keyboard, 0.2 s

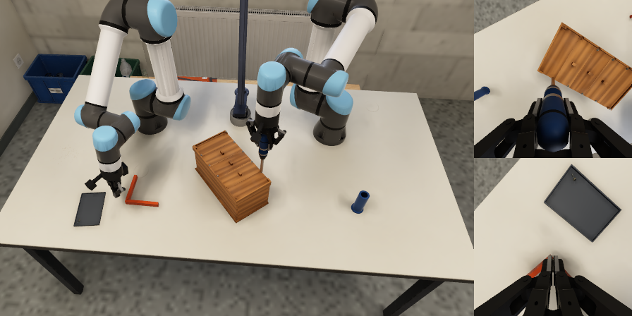R -450 1103 719, -11 99 -11, -67 0 74, 2. L 96 881 774, -1 100 -2, -89 0 45, 34. Camera 1197, 0 78 63, 100 0 0

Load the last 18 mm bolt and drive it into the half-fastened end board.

R> d33 r10 w8 i3 e2 l4 x2 L> x10
